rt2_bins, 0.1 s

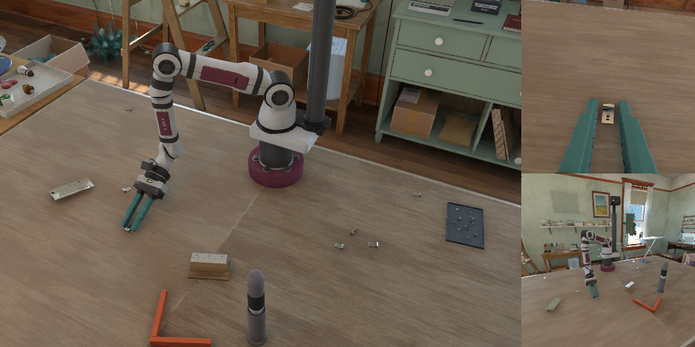R 395 -250 775, 90 1 -43, 1 -100 0, 21. Camera 989 458 1718, -66 -34 -67, -45 89 -1

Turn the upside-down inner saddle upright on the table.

0 126 127 138 123 127 131 188
